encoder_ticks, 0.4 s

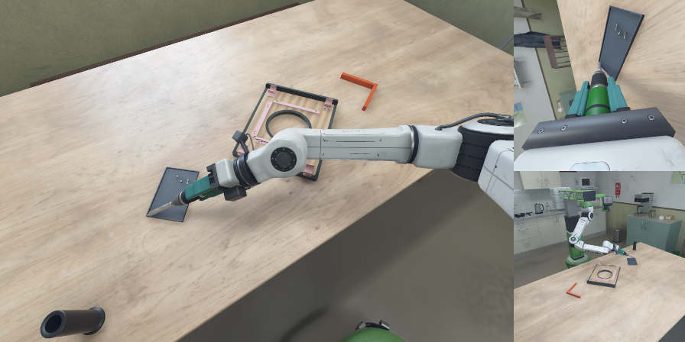R joints 66 61 -113 106 -90 25 35, 758 160 91, 34 78 -52, 0 -55 -83, 31. Torso joints 412. Base. Head -31 59. Camera 500 160 557, 44 -27 -86, -52 -85 0
2804,2737,758,3254,1026,2337,2445,31,412,0,0,2048,1692,2721

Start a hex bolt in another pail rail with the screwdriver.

2791,2749,760,3253,1035,2339,2736,0,412,0,0,2048,1692,2721
